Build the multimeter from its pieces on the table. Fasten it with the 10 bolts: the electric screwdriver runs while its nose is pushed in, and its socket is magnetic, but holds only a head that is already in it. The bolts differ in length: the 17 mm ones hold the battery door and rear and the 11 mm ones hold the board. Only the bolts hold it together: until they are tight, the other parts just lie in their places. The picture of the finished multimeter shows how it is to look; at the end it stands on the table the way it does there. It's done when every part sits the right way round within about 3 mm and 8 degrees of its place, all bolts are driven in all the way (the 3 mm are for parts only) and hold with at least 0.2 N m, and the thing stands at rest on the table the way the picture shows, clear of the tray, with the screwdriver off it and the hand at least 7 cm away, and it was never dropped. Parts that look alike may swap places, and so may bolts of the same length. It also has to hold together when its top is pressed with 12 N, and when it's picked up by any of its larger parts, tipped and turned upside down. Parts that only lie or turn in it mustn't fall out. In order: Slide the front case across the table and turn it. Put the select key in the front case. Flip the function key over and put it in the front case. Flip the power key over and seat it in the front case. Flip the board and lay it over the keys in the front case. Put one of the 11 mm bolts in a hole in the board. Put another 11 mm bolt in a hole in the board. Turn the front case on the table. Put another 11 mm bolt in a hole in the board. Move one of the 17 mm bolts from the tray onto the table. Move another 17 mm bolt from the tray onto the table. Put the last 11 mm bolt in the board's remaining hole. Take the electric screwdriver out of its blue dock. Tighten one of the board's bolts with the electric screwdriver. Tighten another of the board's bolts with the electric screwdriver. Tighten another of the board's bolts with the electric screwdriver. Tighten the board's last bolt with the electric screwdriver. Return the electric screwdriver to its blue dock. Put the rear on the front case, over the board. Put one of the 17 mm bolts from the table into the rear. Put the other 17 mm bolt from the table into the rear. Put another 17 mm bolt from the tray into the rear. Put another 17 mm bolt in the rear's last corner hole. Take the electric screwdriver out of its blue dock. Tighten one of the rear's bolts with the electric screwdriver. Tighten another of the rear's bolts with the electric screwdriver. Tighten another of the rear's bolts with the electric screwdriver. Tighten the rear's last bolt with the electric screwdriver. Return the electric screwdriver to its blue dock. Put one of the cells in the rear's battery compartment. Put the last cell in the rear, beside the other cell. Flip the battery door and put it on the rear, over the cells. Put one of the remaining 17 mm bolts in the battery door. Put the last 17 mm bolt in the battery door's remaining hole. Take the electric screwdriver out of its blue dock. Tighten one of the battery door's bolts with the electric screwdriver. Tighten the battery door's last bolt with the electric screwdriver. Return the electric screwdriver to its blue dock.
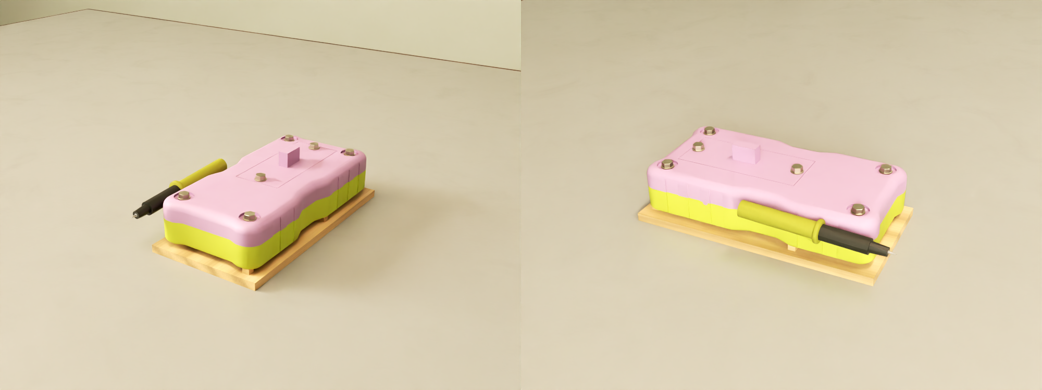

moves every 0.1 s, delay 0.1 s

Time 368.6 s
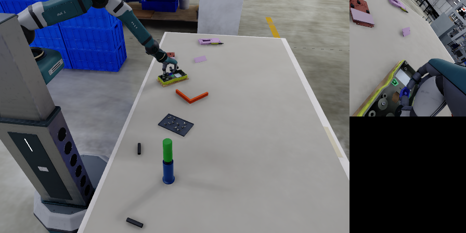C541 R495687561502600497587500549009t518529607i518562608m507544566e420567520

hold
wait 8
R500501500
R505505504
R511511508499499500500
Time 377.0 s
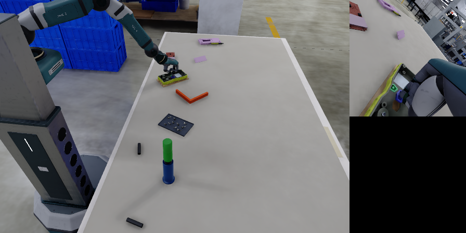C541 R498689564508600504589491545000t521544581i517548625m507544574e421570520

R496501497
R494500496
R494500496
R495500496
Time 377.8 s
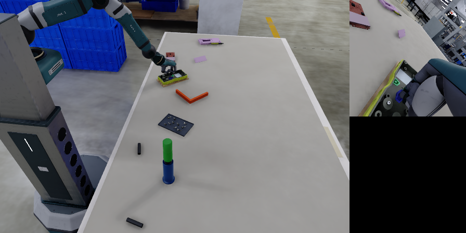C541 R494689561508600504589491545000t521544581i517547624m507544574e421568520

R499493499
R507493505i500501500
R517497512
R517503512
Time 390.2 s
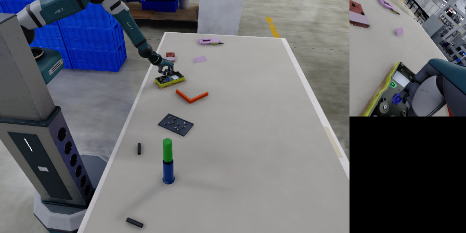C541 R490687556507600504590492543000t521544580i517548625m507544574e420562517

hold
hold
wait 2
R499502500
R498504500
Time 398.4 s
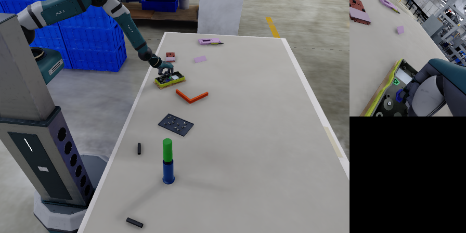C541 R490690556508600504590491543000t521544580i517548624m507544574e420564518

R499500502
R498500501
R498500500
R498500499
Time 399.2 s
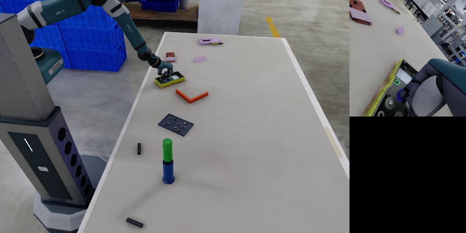C541 R490690555508600504590491543000t521544580i517550625m507544574e420564518

R502500499i500496499
R503500500
R503500501i500497499
R501500503
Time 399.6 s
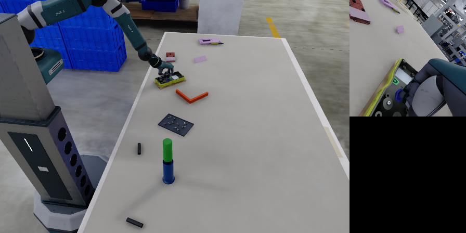C541 R491690555508600504590491543000t521544580i517547624m507544574e421564518

R499500502
R498502500i500501500
R498503499
Ri500502501
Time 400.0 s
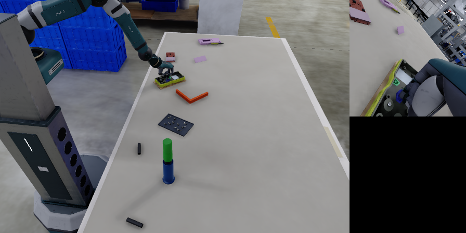C541 R490690556508600504590491543000t521544580i517546624m507544574e421565518

R498500500
R498497500
R500489499499500502500
R503479497498501504500
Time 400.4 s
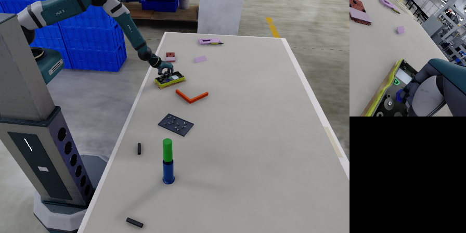C541 R490689555508600504590491543000t521544580i518548625m507544574e420564518

R504475495498501505500
R504476495497501505500
R503482496498501504500
hold
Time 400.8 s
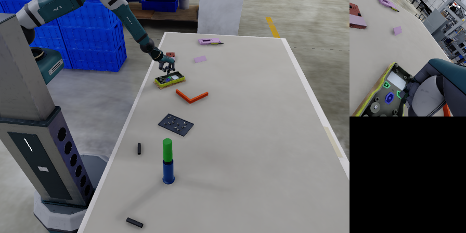C541 R491680554501600501591498542000t521544580i518548625m507544574e419557516

hold
R500500500
hold
hold
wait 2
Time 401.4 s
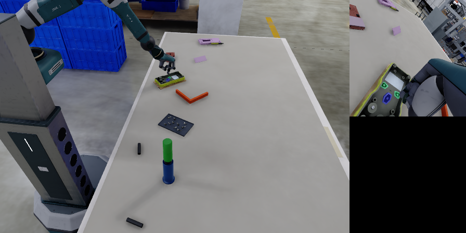C541 R491678553500600500591499542000t521544580i518548625m507544574e418555515

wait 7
R499507504501499498500
R497515508502498495500
R497520510503498494500
R498519508502499495500
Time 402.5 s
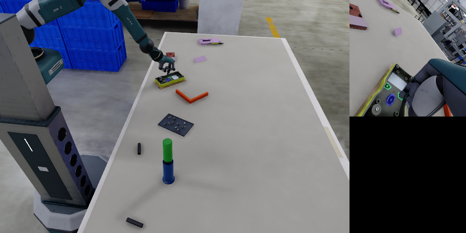C541 R491681555504600502590496543000t521544580i518548625m507544574e419558516

R499513504
R499506501501500499500
hold
hold
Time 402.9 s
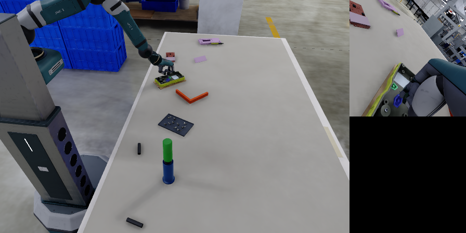C541 R491687557508600504590491544000t521544580i518548625m507544574e420562518

hold
R500501500
R500502501
R500504501
R500504501
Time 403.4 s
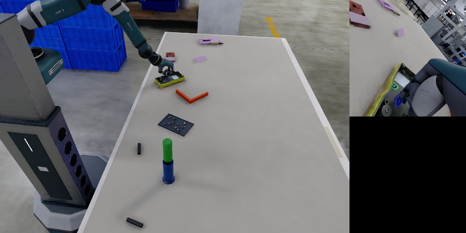C541 R490687557508600504590491544000t521544580i518548625m507544574e420563518

R500503500
R500502499
R499502498
R499502498
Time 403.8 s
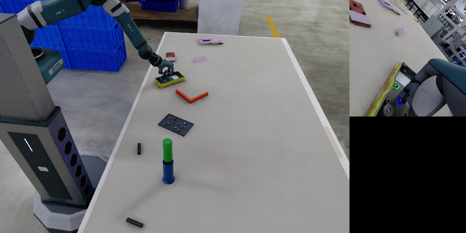C541 R491689557508600504590491544000t521544580i518548625m507544574e420564518

R499503497i499500500
R498504496
R498506495
R499503497500500500500
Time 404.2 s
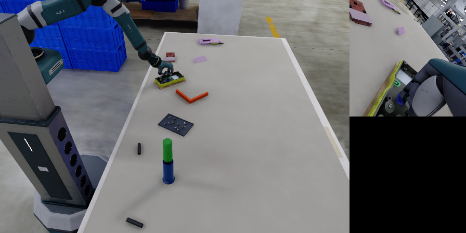C541 R490689556508600504590491543000t521544580i517548625m507544574e420564518

R500501499
R500497500
R501491499500500501500
R502482497499501503500
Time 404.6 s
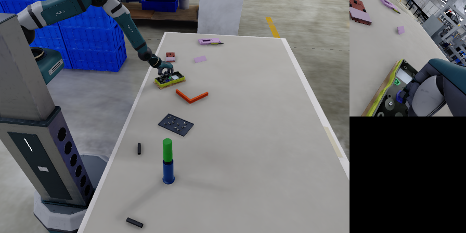C541 R490690556508600504590491543000t521544580i517548625m507544574e420564518

R503476495498501505500
R503475495497501506500
R503479495497501505500
R503488497
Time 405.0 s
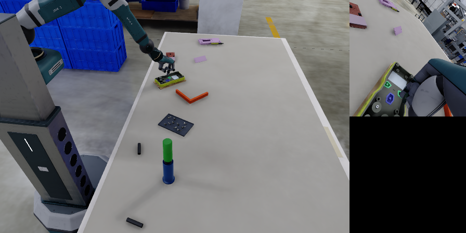C541 R491680554502600501591498542000t521544580i517548625m507544574e419558516

R501496499
hold
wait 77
Rt501500502i500502501
Rt499499515i498515503
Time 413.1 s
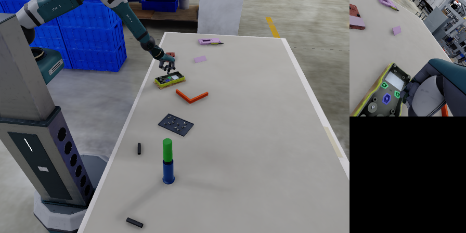C541 R491678553500600500591500542000t521544580i517548625m507544574e418555515

Rt497483537i497535504
Rt495455540i498547500
Rt496450525i500543496
Rt498463506
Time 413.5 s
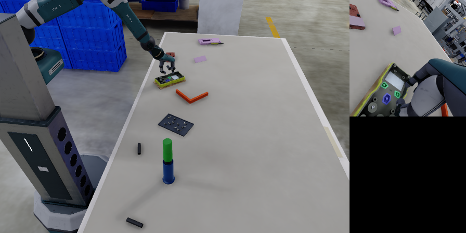C541 R491678553500600500591500542034t517516623i515586628m507544574e418555515

Rt499482498
Ri500505498
Rt500496499
Rt500498500
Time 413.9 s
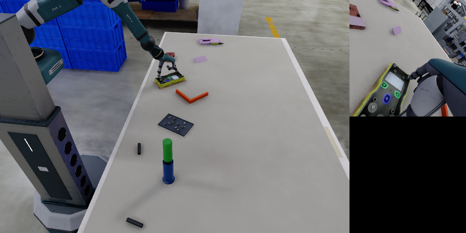C541 R491678553500600500591500542069t515489623i515603625m507544574e418555515

R499500494i500503499
R496500481499502500500
R493500467499503499500t500502500i500502499
R490499457498504499500t500502501
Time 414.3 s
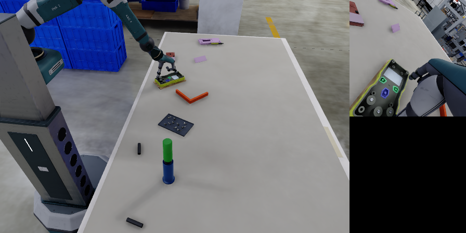C541 R490679548500600500591500540070t515488623i515603625m507544574e418554514

R489500451497504499500t500502501i500501500
R489500448497505499500
R489500448497505499500t500502501i500501500
R490499448497506499500
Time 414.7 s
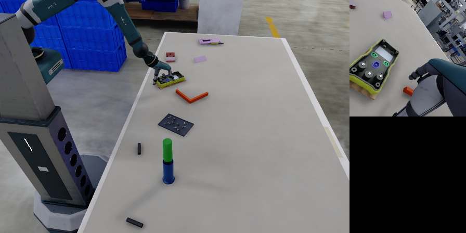C541 R486679531502600497593499535068t515490624i515602625m507544574e418549506

R489500448497506500500t500502501i500497501
R490500448497506500500t500506501i500494501m500500499
R489500448497506499500t500511502i500490502m500500497
R489500448497507499500t500518503i500484502
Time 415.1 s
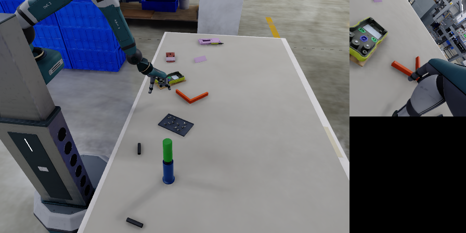C541 R481678507503600493596500527061t515494625i515596626m507544573e418545496

R489500447497507500500t500514502i500487502m500500497
R489501447497508500500t500512501i500488501m500500497
R488501447497508500500t500505500i500494500m500500497
R488500447497508500500t501511499i501488499m500500497
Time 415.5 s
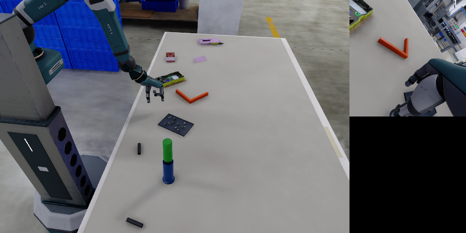C541 R476678489502599489598499518036t515511627i515582628m507544570e418542485

R489500448497508500500t501507499i501493499m500500497
R490500451497507500500t499488498i499512498m500500503
R492500460498506500500t499480498i499522498m500500506
R495500477t499481498i499521498m500500506
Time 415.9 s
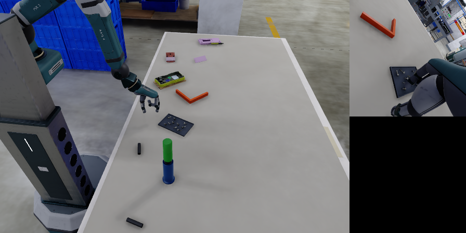C541 R471678466501599485600500506035t515512626i515581627m507543569e417541474

R498500491499501500500m500500504
hold
hold
hold
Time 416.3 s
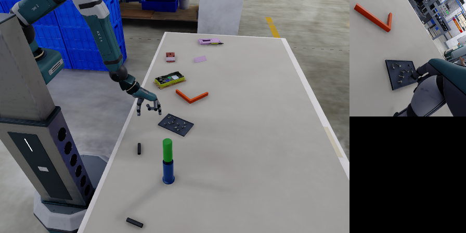C541 R470678463501599484600500504057t515498625i515596625m507543574e416541470

B503500500
B509500500
B517500500
B524500500
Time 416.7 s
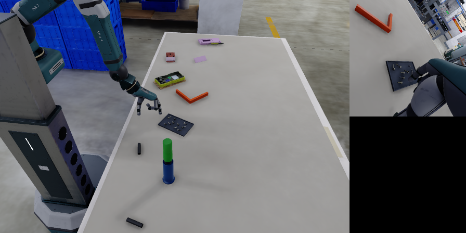C541 R470678464501599484600500504057t515498625i515596625m507543574e417541472

B531500500
B537500500
B543500500
B549500500
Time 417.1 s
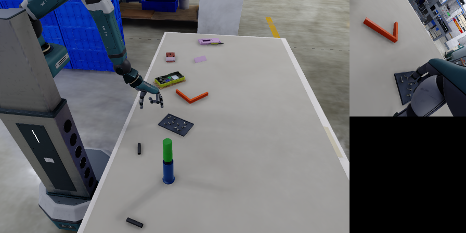C541 R472678478501599484600500504057t515498625i515596625m507543574e418541484

B555500500
B560500500
B565500500
B568500500
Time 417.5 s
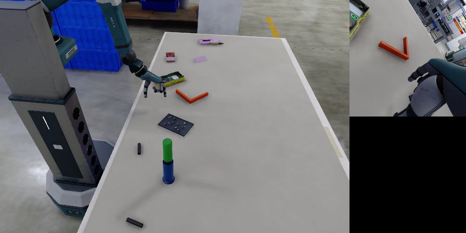C541 R476678501501599484600500504057t515498625i515596625m507543574e422541506

B571500500
B573500500
B575500500
B576500500
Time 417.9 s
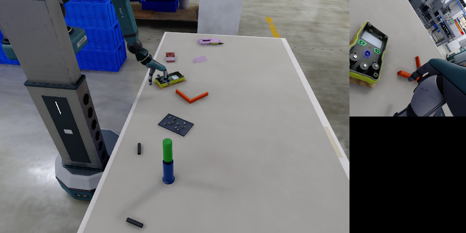C541 R480678530501599484600500504057t515498625i515596625m507543574e426541534

B576500500
B575500500
B574500500
B572500500
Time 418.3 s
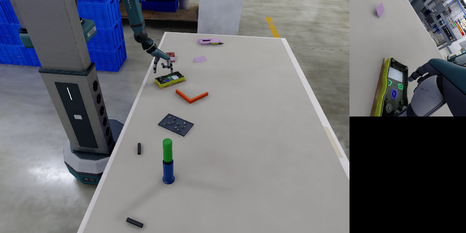C541 R485678562501599484600500504057t515498625i515596625m507543574e431541566

B570500500
B566500500
B562500500
B558500500
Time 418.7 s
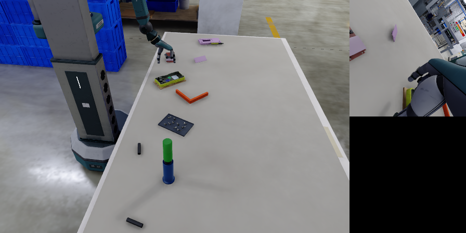C541 R489678590501599484600500504057t515498625i515596625m507543574e435541594

B553500500
B547500500
B540500500
B534500500
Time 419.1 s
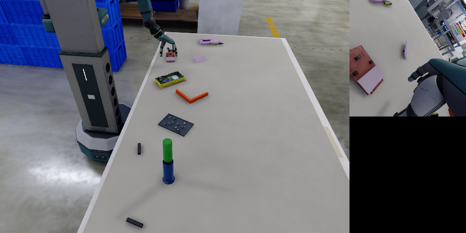C541 R492679611501599484600500504057t515498625i515596625m507543574e438541617

B527500500
B520500500
B513500500
hold
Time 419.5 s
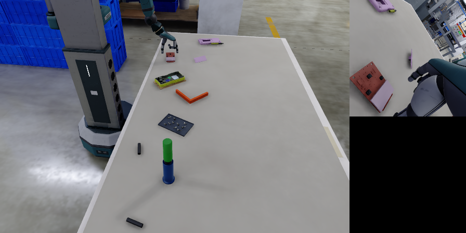C541 R494679621501599484600500504057t515498625i515596625m507543574e440541628

hold
hold
hold
hold
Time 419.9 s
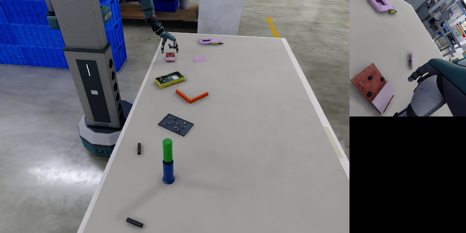C541 R494678622501599484600500504057t515498625i515596625m507543574e440541630

hold
hold
hold
hold
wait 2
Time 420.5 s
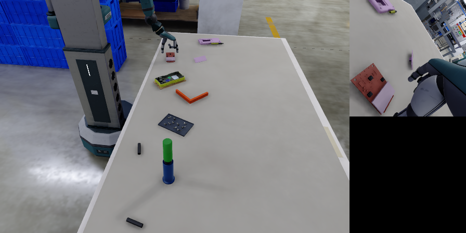C541 R494678622501599484600500504057t515498625i515596625m507543574e440541630

hold
R500501500
R500510501
R501521503
R501527503501500500500
R501528503
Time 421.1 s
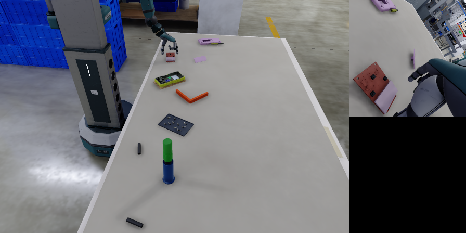C541 R494681622501599484600500504057t515498625i515596625m507543574e442545630

R500523502
R500518501
R500510500
hold
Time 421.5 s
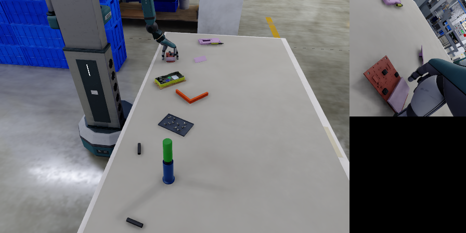C541 R494692623501599485600500504057t515498625i515596625m507543574e447554629

hold
Rt500502500i500497500
R500500500t500511500i500488500
hold
